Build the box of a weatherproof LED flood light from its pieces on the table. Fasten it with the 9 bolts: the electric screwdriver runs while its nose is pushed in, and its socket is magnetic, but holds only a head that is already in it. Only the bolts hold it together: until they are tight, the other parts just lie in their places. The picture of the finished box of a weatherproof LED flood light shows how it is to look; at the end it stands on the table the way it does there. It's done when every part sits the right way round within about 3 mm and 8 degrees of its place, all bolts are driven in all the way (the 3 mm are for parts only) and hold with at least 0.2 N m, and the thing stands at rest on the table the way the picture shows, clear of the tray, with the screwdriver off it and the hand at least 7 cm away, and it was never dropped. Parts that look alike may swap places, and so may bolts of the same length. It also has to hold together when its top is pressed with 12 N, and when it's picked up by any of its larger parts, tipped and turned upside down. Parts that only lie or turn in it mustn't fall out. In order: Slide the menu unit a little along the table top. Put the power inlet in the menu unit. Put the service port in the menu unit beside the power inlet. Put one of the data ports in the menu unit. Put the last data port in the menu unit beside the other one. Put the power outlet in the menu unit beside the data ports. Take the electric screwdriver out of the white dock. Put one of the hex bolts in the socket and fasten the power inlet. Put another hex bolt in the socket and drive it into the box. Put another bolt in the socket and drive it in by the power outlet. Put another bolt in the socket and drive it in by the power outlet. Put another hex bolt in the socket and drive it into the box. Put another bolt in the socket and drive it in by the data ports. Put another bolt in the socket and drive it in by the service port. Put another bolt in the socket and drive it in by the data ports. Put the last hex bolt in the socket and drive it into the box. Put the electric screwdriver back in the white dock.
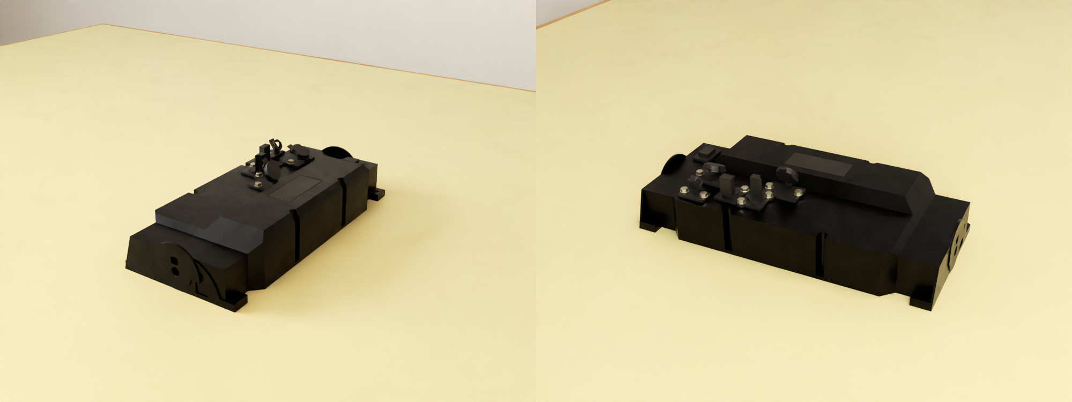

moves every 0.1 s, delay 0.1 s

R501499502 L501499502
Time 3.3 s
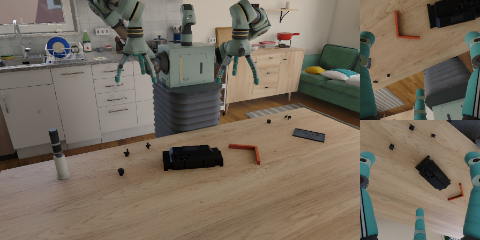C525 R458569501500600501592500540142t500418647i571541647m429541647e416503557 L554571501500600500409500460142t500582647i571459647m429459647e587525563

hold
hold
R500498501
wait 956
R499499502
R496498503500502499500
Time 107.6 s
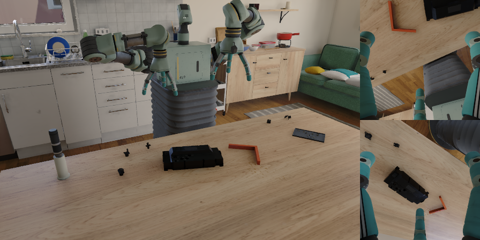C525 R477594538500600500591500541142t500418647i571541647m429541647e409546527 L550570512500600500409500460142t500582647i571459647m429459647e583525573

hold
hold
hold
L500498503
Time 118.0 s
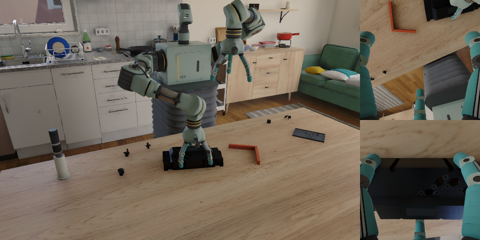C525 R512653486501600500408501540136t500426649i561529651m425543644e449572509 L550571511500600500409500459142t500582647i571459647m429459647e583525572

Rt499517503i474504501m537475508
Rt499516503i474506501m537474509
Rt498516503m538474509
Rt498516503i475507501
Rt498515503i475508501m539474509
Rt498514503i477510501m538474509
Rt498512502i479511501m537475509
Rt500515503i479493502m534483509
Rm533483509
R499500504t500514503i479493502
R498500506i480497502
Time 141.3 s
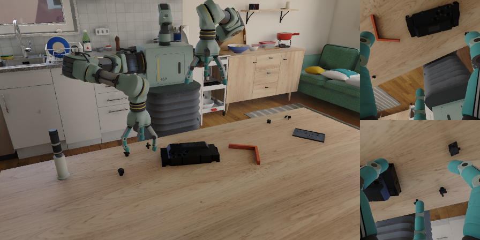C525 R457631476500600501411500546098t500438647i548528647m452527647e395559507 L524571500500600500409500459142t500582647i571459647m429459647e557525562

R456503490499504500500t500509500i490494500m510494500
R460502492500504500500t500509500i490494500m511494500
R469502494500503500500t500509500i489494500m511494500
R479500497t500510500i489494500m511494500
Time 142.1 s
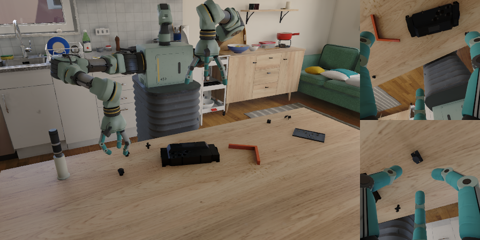C525 R437633471501600500414501551046t500462647i524514647m476514647e381561514 L524571500500600500409500459142t500582647i571459647m429459647e558525562

Rt500513500i495497500m504498500
Ri498499499
Rt500505498i491495496m509495496
Rt500511495i483490491m517490491
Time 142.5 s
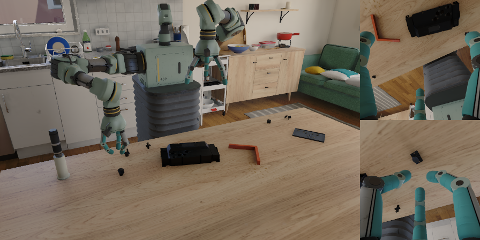C525 R437633471501600500414500551026t500477647i517510647m482510647e381561514 L524571500500600500409500459142t500582647i571459647m429459647e558525562

Rt500516491i477487485m523486485
Rt500514493i482490488m518490488
Rt500506497i490496494m510496494
Rt500492506i511509507m489509507
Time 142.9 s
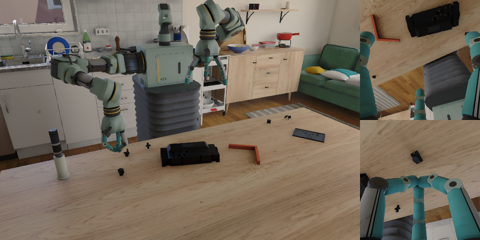C525 R437633471501600500414500551000t500489641i505500640m494500640e381561514 L524571500500600500409500459142t500582647i571459647m429459647e558525562

hold
hold
hold
hold
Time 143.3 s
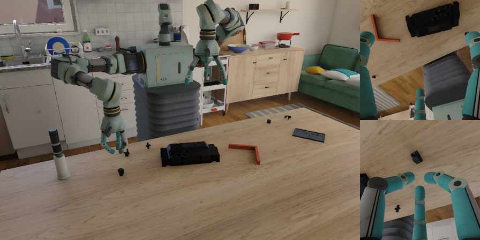C525 R437633471501600500414500551020t500481647i515509646m485508647e381561514 L524571500500600500409500459142t500582647i571459647m429459647e558525562

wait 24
R500499501t500498500i502501500m498502500
R500503500
R500509498
R501517496500501501500
R501524494
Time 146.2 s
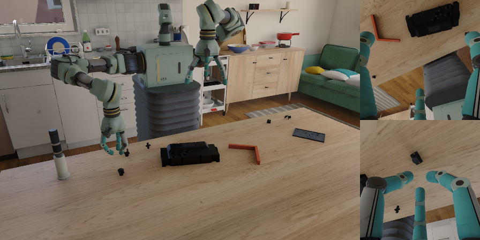C525 R437634470501600500414500551025t500479647i518510647m482511647e382562514 L524571500500600500409500459142t500582647i571459647m429459647e558525562

R501529493
R501530493 L501499502
R501527496499500500500
R501521499
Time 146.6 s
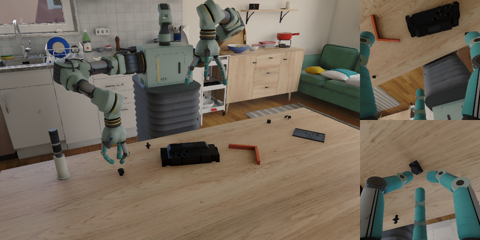C525 R437644468500600501415499552026t500479647i518510647m482511647e384566511 L524571500500600500409500459142t500582647i571459647m429459647e558525562

R501513501
R501507501
hold
hold
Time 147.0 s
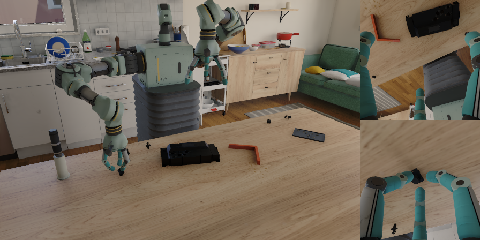C525 R437650467500600500415500552026t500479647i518510647m482511647e385569511 L524571500500600500409500459142t500582647i571459647m429459647e558525562

hold
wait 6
R500500501
R500501501
R500504502
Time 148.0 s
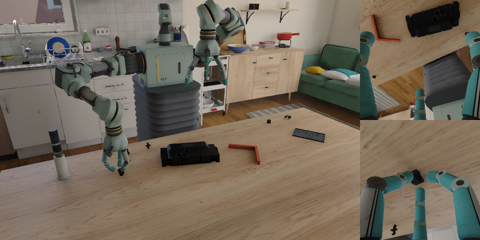C525 R437651467500600500415500552026t500479647i518510647m482511647e385570511 L524571500500600500409500459142t500582647i571459647m429459647e558525562

R501505502
R501505502
R501504501
hold
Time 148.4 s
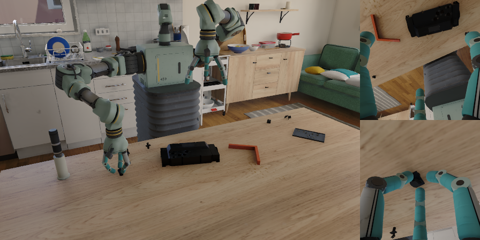C525 R437653467500600500415500552026t500479647i518510647m482511647e386571510 L524571500500600500409500459142t500582647i571459647m429459647e558525562

hold
hold
Rt500504500i497499500m503498500
Rt500504499i495497498m505497498
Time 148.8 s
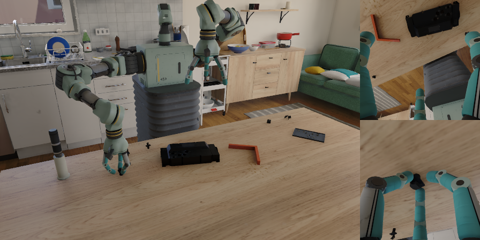C525 R437654467500600500415500552026t500479647i518510647m482511647e386571510 L524571500500600500409500459142t500582647i571459647m429459647e558525562

Rt500507497i491495496m509494496
Rt500507497i491495496m509494496
Rm507496497
Rm505496498
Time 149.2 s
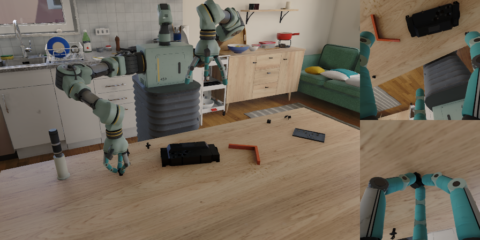C525 R437654467500600500415500552012t500484645i510506643m488508645e386571510 L524571500500600500409500459142t500582647i571459647m429459647e558525562

hold
Rm504495498
R500499501
R500500501
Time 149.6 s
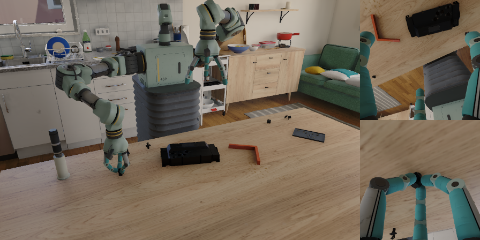C525 R437654467500600500415500552011t500484645i509505643m488508645e386571510 L524571500500600500409500459142t500582647i571459647m429459647e558525562

hold
R501500502m504494497
R501499502i498498499
R501496502
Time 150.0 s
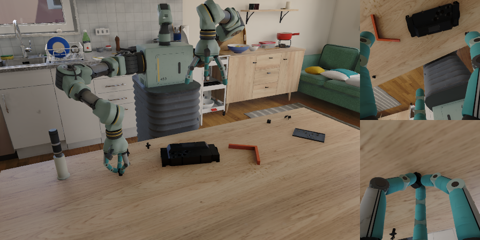C525 R437654467500600500415500552011t500484645i509505643m488508645e386571510 L524571500500600500409500459142t500582647i571459647m429459647e558525562

R501492502
R501486501
R501481501t500505498i498499499
R501478501e502488500
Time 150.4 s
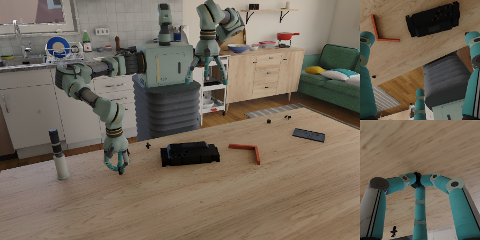C525 R437651467500600500415500552011t500484646i509505643m488507645e386570510 L524571500500600500409500459142t500582647i571459647m429459647e558525562

R500478501m503494498
R500481501
R500486501
R500492501
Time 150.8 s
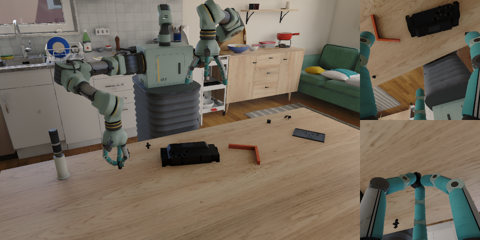C525 R437645467500600500415500552011t500484646i509505643m487507645e385566511 L524571500500600500409500460142t500582647i571459647m429459647e557525562

R500496502
Rm505495497
hold
hold
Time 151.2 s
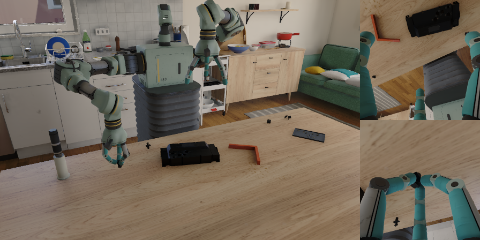C525 R437644467500600500415500552011t500484646i508505643m487507645e385566511 L524571500500600500409500459142t500582647i571459647m429459647e557525562

Rm504494497
hold
hold
hold
hold
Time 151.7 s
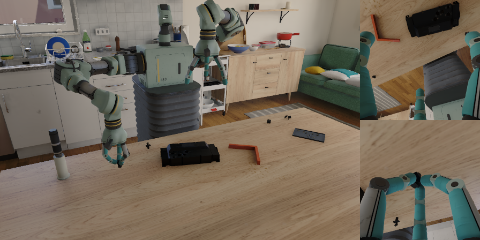C525 R437644467500600500415500552011t500484646i508505643m487507645e385566511 L524571500500600500409500459142t500582647i571459647m429459647e557525562

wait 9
Ri499498499
hold
hold
hold
hold
hold
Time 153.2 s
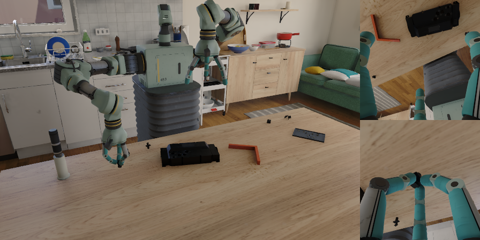C525 R437644467500600500415500552011t500484646i509504643m487507645e385566511 L524571500500600500409500459142t500582647i571459647m429459647e557525562

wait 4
Ri499499500
hold
hold
Ri499499499
hold
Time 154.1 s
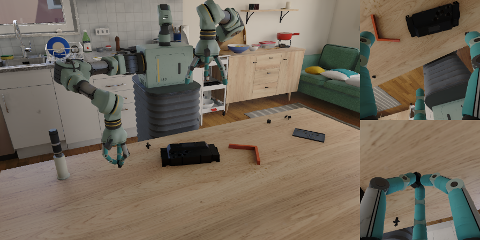C525 R437644467500600500415500552011t500484646i509504644m487507645e385566511 L524571500500600500409500459142t500582647i571459647m429459647e557525562

hold
hold
R502498502500499500500 L500500502500499500500t500499501i498501501m502501501
R507496504500496499500 L500504503499494501500t500494502i492505503m508505503
R515494508501491499500 L500512503499487503500t500487504i483510506m517510506
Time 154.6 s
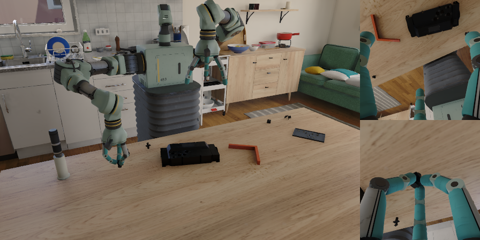C525 R437644467500600500415500552011t500484646i509504643m487507645e385566511 L524571500500600500409500459142t500582647i571459647m429459647e557525562

R526488513501484497500m504494497 L500523504498476505500t500477505i470517506m530517506
R537483518502477496500 L500533505498467508500t500478503i472516503m528516503
R545479521502471495500 L499542506499459510500t500478501i471517499m529517499
R549479523502468494500 L498546507500455511500t500487499i483510497m517510497
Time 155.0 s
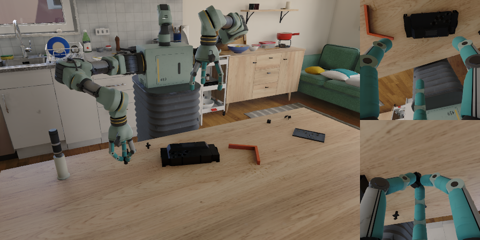C525 R444641470503600501407502538011t500484646i509504643m487507645e387564510 L524578501496600498421495439095t500561652i546474653m454474653e564530562

R550480524501467494500 L498548506501453512500t500483496i479512489m521512489
R551481525501467493500 L498548506502453512500t500502495i513492495m487492495
R551484526500468493500 L498547506504453513500t500512496i523487497m477487497
R552487526500468492500 L498547506505454514500t500492498i506496501m494497501
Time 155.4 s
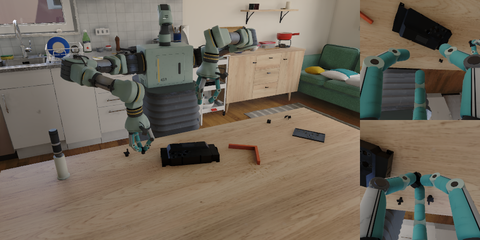C525 R462635478508600505400508500011t500484646i509504643m487507645e395561507 L523594502485599493464488407050t500543649i524486646m476486646e576543561

R553492526499468492500 L499547506506454515500t500494499i502499500m498499500
R552497525499468492500 L499547507507454515500t500499499i495503499m505503499
R545506522499471493500 L499547507509454516500t500504499i503498499m497498499
R534514516499477494500 L498547507511455516500t500498500i498501500m502501500
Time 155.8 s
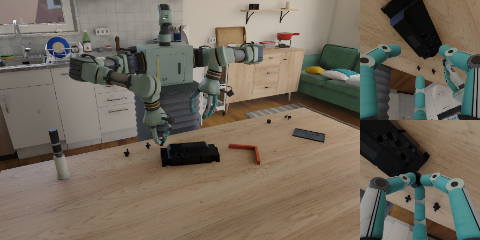C525 R480632487514599509409517463011t500484646i509504643m487507645e405561503 L522611504473596488519493402070t500544647i537479647m463479647e586560562

R520521509499485495500 L498546507511458516500t500486499i488507498m512507498
R510523505499491497500 L497542507511462515500t500476495i475515492m525515492
R503519502e506510497 L497533506509470512500t500470490i466520484m535520484
R501513501 L498522504507479509500t500505501i507496502m493496502e504531507
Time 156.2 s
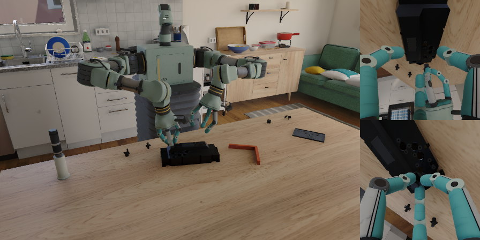C525 R489638491518598512420521443011t500484646i509504643m487507645e412565501 L521627506463591484564513424049t500535645i528484645m472484645e592578566

L499510502504489505500
R499503501 L500505502502495502500
hold
hold
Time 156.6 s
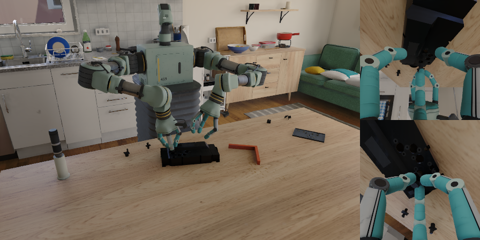C525 R489642491518598511421521442011t500484646i509504643m487507645e412567500 L520633506459589483576523439056t500538646i531482646m469483646e593585568

Lt500501500
hold
Rm505494497
L500498501
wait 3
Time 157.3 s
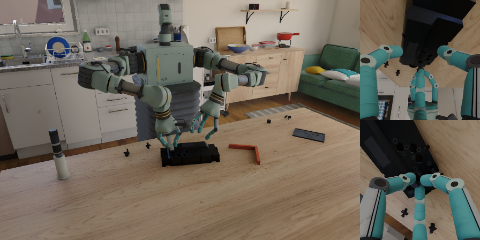C525 R489642490518598511421521442011t500484646i509504643m487507645e412567501 L521633506459590482576523439063t500540647i534480647m466481647e593585568

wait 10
Rt499505498
Rt499505498
Rt499505498
hold
hold
hold
hold
hold
hold
hold
Rt499506498
Rt499506498
hold
Rt499505498
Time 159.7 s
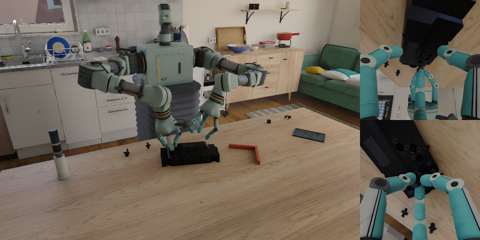C525 R489642490518598511421521442010t500484646i509504643m487507645e412567501 L521633506459590482576523439063t500540647i534480647m466481647e593585568

Rt499505498
Rt499505498
Rt499505498
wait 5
Ri500499500
hold
hold
Rt499506497
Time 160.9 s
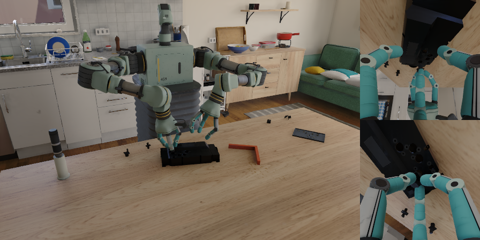C525 R489642490518598511421521442011t500484646i509504644m487507645e412567501 L521633506459590482576523439063t500540647i534480647m466481647e593585568

Rt499506497
hold
Rt499505498i499499499
hold
